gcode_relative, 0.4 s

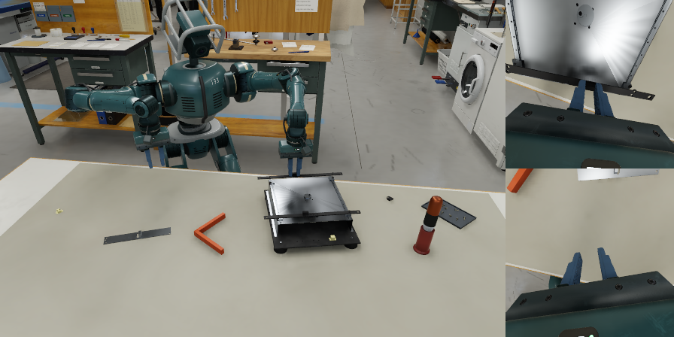R 451 -258 176, 0 0 -100, 0 -100 0, 30. L 612 195 119, -1 0 -100, -30 -95 0, 17. Base. Camera 1577 -337 822, -79 31 -53, 37 93 -2

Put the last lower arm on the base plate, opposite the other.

T2 G91 G1 X0.4 Y2.6 Z-9.5 A0.0 B0.0 C0.0 S0.0
